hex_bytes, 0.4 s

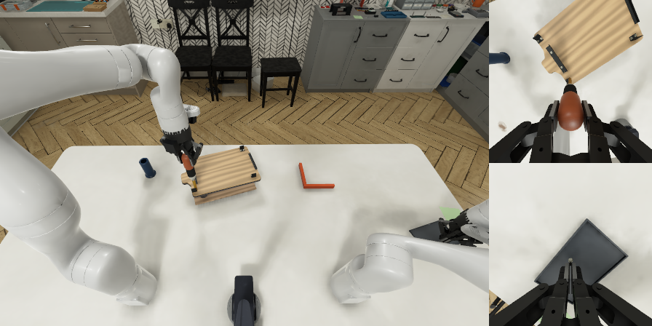R 718 776 293, 0 100 0, -83 0 56, 2. L -186 542 463, 2 100 0, 96 -2 -29, 34. Camera 1581, 0 77 63, 100 0 0

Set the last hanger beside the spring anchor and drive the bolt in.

800800800800800800FF77F3803834800800800FF1
